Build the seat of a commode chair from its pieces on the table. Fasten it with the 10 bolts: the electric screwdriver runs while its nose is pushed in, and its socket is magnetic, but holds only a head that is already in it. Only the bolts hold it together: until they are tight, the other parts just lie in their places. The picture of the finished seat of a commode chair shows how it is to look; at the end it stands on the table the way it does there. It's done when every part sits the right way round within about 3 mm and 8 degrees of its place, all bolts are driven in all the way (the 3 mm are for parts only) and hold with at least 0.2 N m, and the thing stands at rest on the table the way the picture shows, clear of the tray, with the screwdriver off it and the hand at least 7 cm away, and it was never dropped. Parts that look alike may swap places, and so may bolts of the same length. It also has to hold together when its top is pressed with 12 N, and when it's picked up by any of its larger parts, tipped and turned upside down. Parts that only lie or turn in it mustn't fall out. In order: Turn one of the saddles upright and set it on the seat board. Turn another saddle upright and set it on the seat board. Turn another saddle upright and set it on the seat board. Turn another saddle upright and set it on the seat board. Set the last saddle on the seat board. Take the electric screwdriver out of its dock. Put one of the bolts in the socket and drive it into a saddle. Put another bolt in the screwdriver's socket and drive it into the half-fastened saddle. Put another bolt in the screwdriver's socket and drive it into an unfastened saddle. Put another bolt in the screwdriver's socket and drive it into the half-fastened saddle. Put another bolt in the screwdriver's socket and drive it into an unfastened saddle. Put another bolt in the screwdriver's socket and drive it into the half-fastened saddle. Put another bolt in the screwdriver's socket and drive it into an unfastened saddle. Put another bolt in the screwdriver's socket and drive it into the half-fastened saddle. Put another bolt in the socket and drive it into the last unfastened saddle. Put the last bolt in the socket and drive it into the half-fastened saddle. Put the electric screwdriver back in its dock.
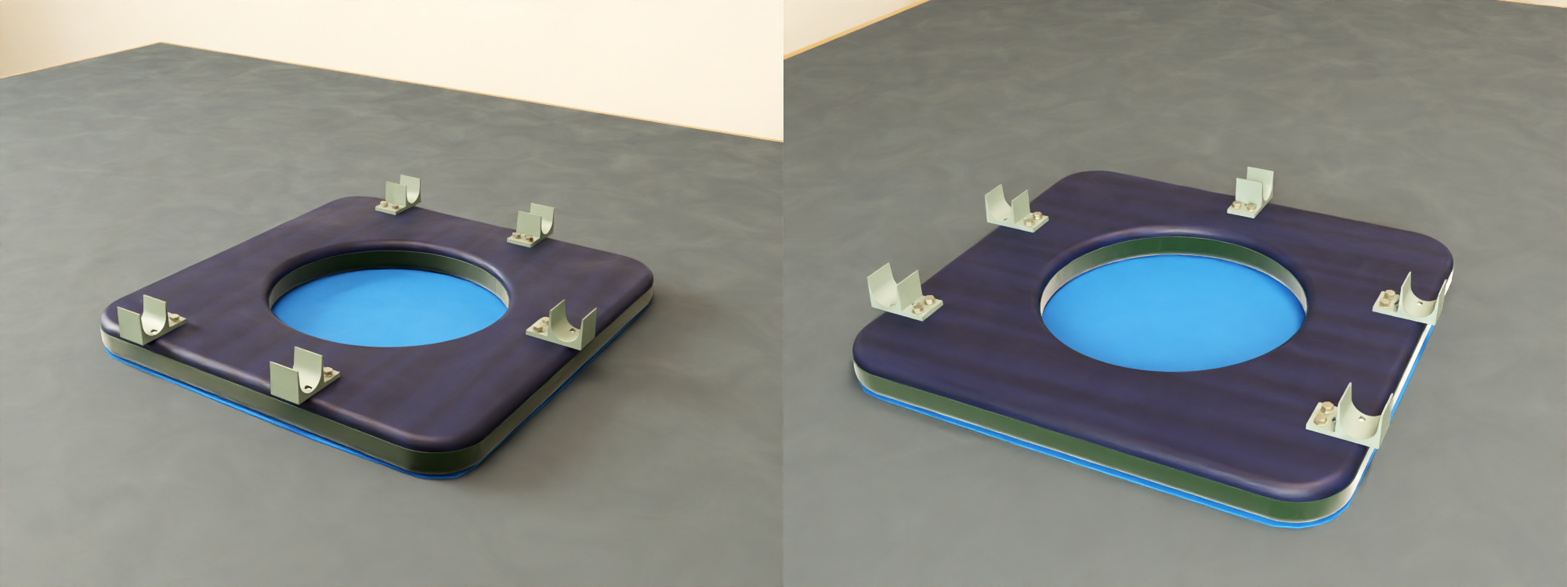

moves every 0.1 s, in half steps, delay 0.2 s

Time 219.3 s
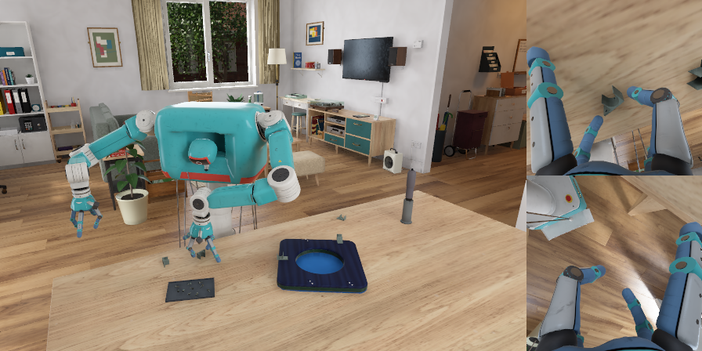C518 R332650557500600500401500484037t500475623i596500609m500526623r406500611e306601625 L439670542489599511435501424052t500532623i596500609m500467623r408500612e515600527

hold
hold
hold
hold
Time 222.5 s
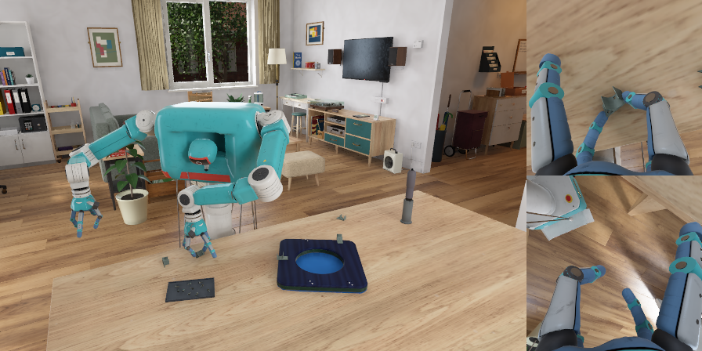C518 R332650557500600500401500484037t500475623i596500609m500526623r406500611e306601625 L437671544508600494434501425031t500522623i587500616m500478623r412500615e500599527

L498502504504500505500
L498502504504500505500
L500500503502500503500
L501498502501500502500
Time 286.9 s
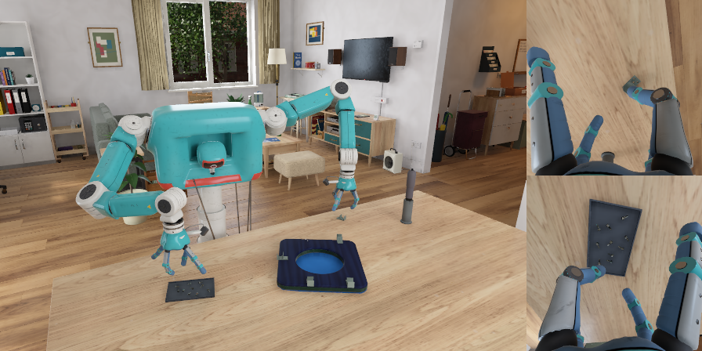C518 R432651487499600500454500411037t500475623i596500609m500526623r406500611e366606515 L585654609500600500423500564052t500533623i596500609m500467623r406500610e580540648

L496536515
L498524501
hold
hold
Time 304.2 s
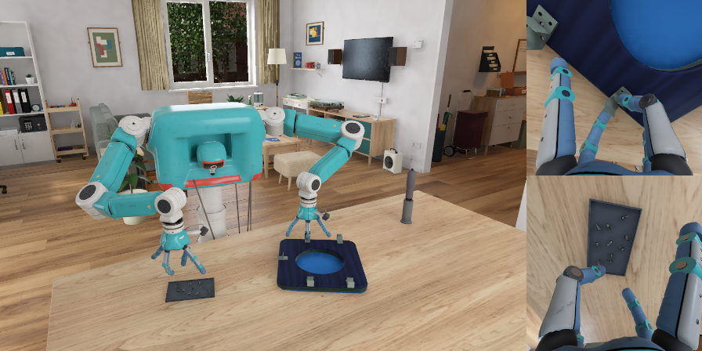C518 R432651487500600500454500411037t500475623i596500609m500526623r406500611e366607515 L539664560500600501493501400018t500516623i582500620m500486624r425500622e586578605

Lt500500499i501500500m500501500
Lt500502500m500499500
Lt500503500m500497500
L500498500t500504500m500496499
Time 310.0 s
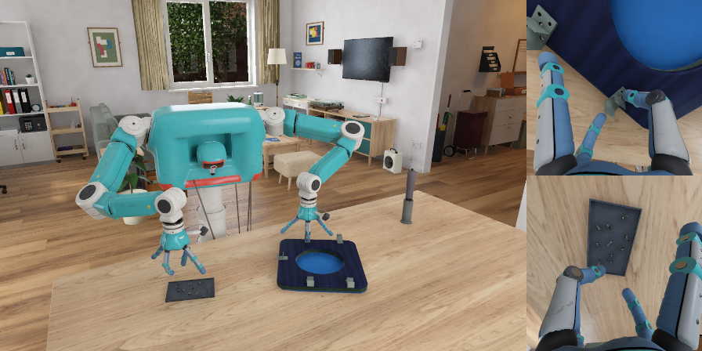C518 R432651487500600500454500411037t500475623i596500609m500526623r406500611e366607515 L539664560500600501493501400038t500526623i590500614m500474623r404500608e586578605

Li503500497
Li503500497
Li502500498
hold
hold
Li502500498
Li504500496
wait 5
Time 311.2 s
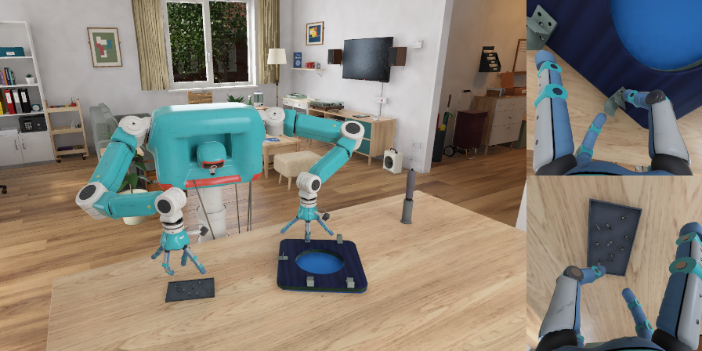C518 R432651487500600500454500411037t500475623i596500609m500526623r406500611e366607515 L539664560500600501493501400038t500526623i592500612m500474623r404500608e586578605

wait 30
L500494503
L500474503
L501448502
L500424500
L500408500
L500402503e504438512
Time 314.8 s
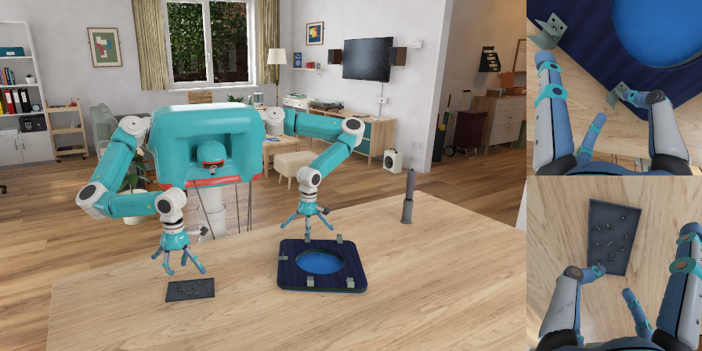C518 R432651487499600500454500411037t500475623i596500609m500526623r406500611e366607515 L540657560500600501493501400038t500526623i592500612m500474623r404500608e586574606

L500398503
L500398500
L500398500
L501400502
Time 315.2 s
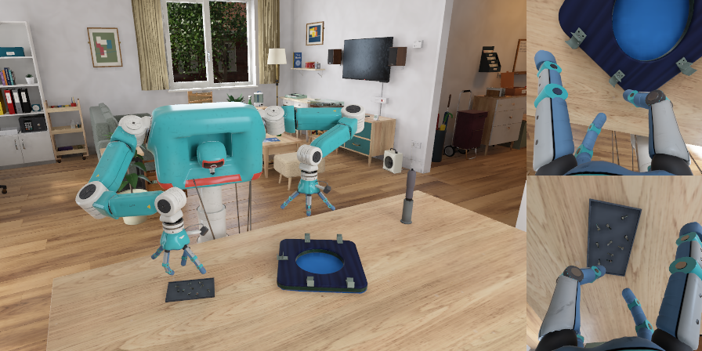C518 R432651487500600500454500411037t500475623i596500609m500526623r406500611e366606515 L540633560500600500492500400038t500526623i592500612m500474623r404500608e588559611

L505400504
L519402509500496500500
L532408513500494500500
L549422523502492499500
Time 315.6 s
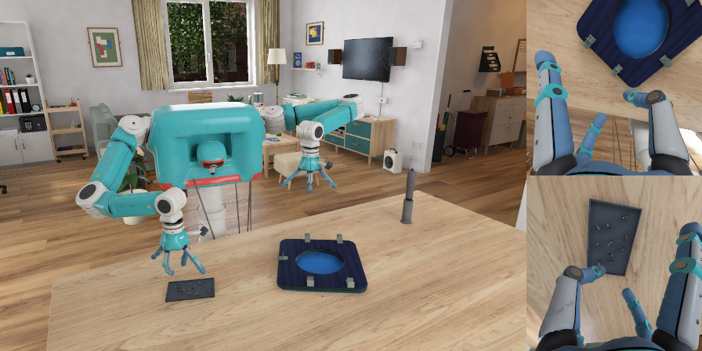C518 R432651487499600500454500411037t500475623i596500609m500526623r406500611e366606515 L541614561500600500493500400038t500526623i592500612m500474623r404500608e587550614

L565442531502488499500
L581464535500484500500
L589482539500484500500
L591490539500484500500
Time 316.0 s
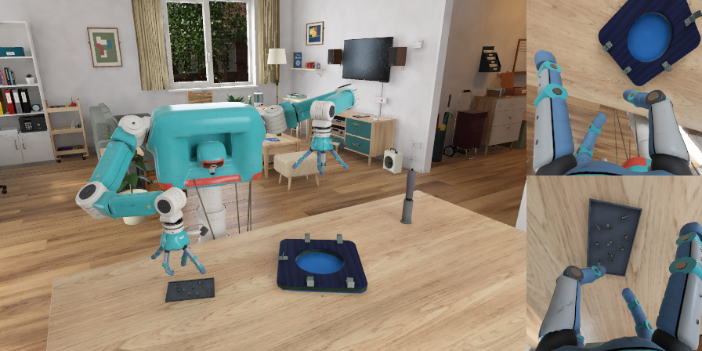C518 R432651487500600500454500411037t500475623i596500609m500526623r406500611e366606515 L553599566500600500501500400038t500526623i592500612m500474623r404500608e585542629

L590494538500484500500
L590496538500484500500
L591496539500484500500
L593496541500484500500e484494532
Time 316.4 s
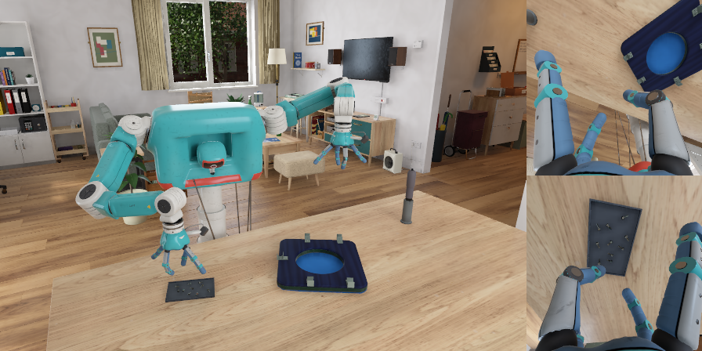C518 R432651487500600500454500411037t500475623i596500609m500526623r406500611e366606515 L576598575499600500515500401038t500526623i592500612m500474623r404500608e579536647

L593498541502482499500
L589496539502482499500
L590496541500484500500
L589496539499484498500
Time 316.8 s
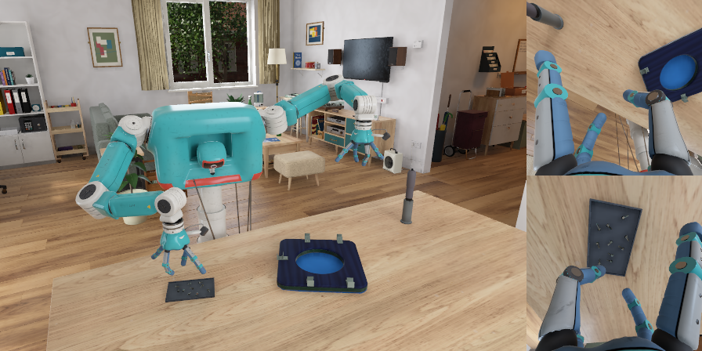C518 R432651487500600500454500411037t500475623i596500609m500526623r406500611e366606515 L594598582499600501526501403038t500526623i592500612m500474623r404500608e576535652

L591498539500484497500
L589500539502484499500
L589500539500484500500
L589498539499484498500
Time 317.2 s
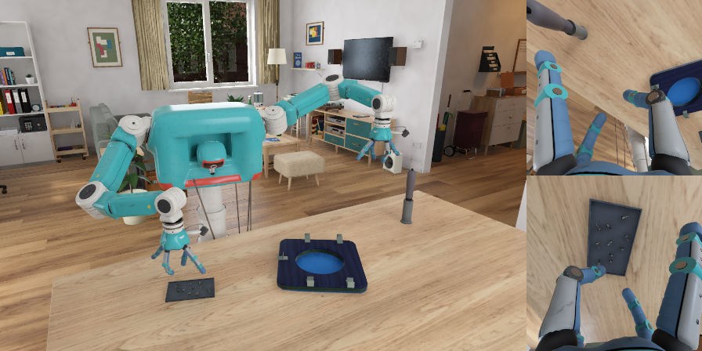C518 R432651487500600500454500411037t500475623i596500609m500526623r406500611e366606515 L614598591499600500538501407038t500526623i592500612m500474623r404500608e576534653

L590496541500484497500
L590498538500484500500
L592502537500482500500
L586510536502484499500
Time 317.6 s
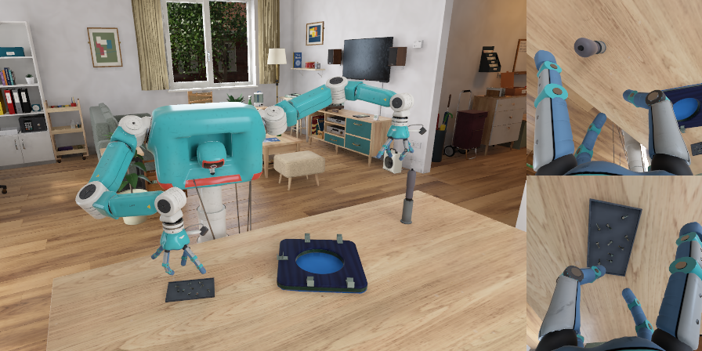C518 R432651487500600500454500411037t500475623i596500609m500526623r406500611e366606515 L633598599499600500549501413038t500526623i592500612m500474623r404500608e579537648

L577520533500486497500
L548532522500490497500
L519540509
L502528503
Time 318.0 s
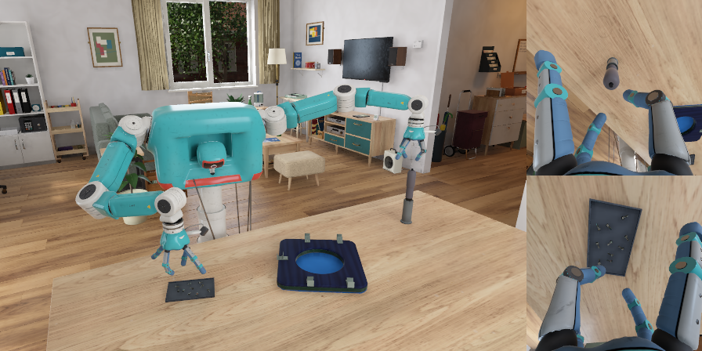C518 R432651487500600500454500411037t500475623i596500609m500526623r406500611e366606515 L651602606499600500559501419038t500526623i592500612m500474623r404500608e585544637

L500508503
hold
hold
hold
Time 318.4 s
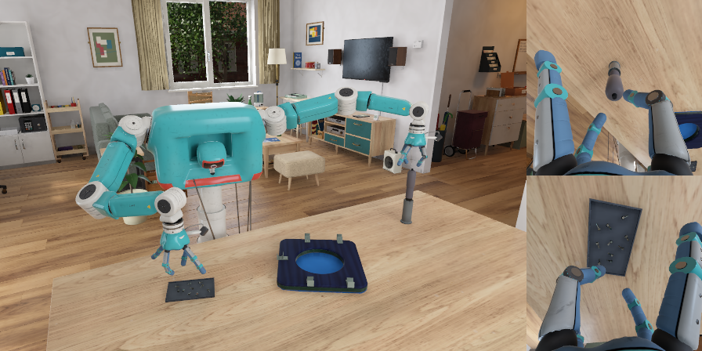C518 R432651487500600500454500411037t500475623i596500609m500526623r406500611e366606515 L652607607500600500559500419038t500526623i592500612m500474623r404500608e586547635

hold
Rt500499500m500501500r498500498
Rt500490503i496500504m500509503r502500502
Rt500474504i488500509m500525504r510500507
Rt500463502i481500513m500539501r517500510
Rt500465498i480500512m500539497r518500510
Rt500476495i486500507
Rt500488496
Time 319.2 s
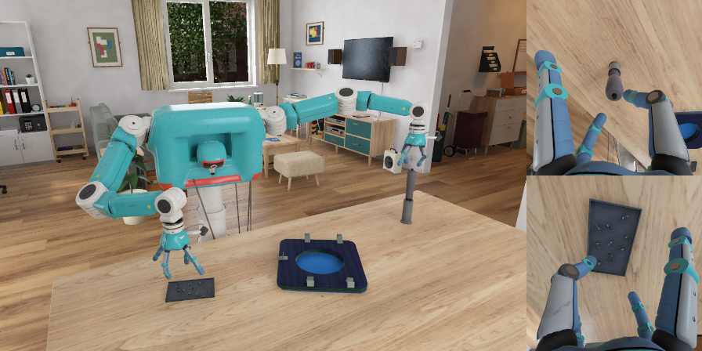C518 R432651487500600500454500411081t500452628i587500616m500546628r415500617e366606515 L652607607500600500559500419038t500526623i592500612m500474623r404500608e586547635

hold
hold
hold
Li503500497
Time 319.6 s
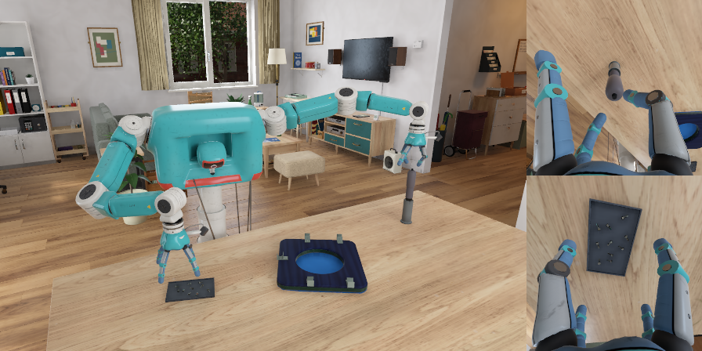C518 R432651487500600500454500411126t500428623i573500623m500572623r427500623e366606515 L652607607500600500559500419038t500526623i592500612m500474623r404500608e586547635

Lt500503501i502500498m500497501r501500501
Lt500515504i496500503m500485504r507500506
Lt500530504i489500507m500468504r516500511
Lt500537500i484500509m500459500r521500513
Lt500532496i486500506m500466496r518500510
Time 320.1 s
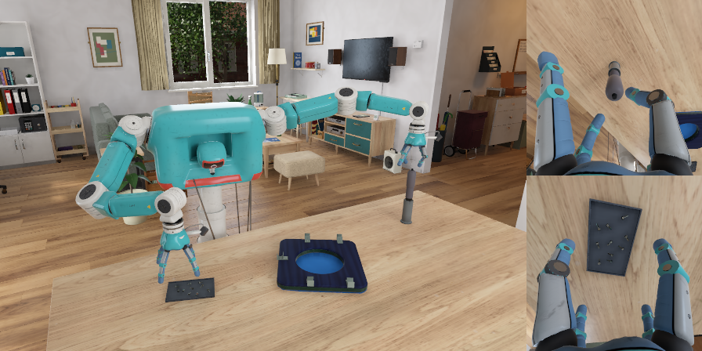C518 R432651487500600500454500411126t500427623i573500623m500573623r427500623e366606515 L652607607500600500559500419054t500534626i589500615m500467626r407500611e586547635

Lt500520495
Lt500510498i498500500
Lt500504499i501500499
hold
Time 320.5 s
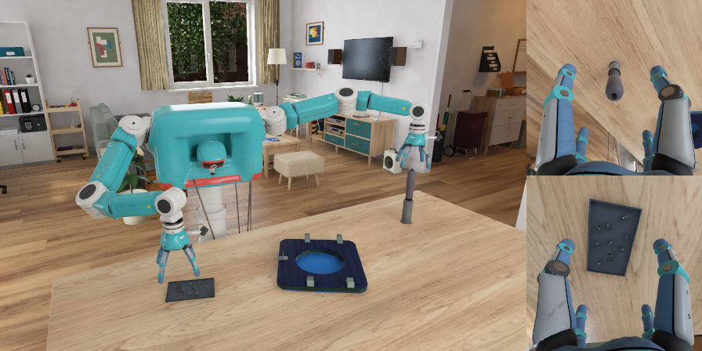C518 R432651487500600500454500411126t500427623i573500623m500573623r427500623e366606515 L652607607500600500559500419126t500570623i571500624m500430624r426500623e586547635

hold
hold
hold
hold
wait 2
